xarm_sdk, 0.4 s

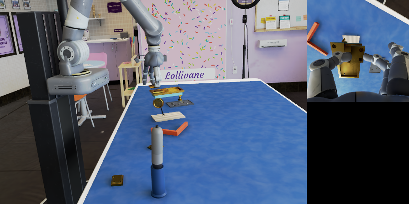R 401 165 172, -5 2 -100, -50 86 4, 29, tips 0 -28 158, 30 95 176, 0 24 160, -30 94 176. Base. Camera 780 -1210 504, -26 92 -28, 96 26 -6
arm.set_servo_cartesian([400.7, 164.8, 172.5, 177.9, -1.8, -149.8])
arm.set_gripper_position(164)
arm.move_thumb(0.0, -28.2, 157.9)
arm.move_index(30.3, 94.7, 176.5)
arm.move_middle(0.0, 24.5, 160.3)
arm.move_ring(-30.3, 94.2, 176.4)
base.move(0.0, 0.0, 0.0)

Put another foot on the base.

arm.set_servo_cartesian([398.6, 163.6, 165.9, 177.8, -2.2, -149.8])
arm.set_gripper_position(81)
arm.move_thumb(0.0, -22.2, 155.3)
arm.move_index(30.3, 95.2, 176.1)
arm.move_middle(0.0, 15.0, 156.0)
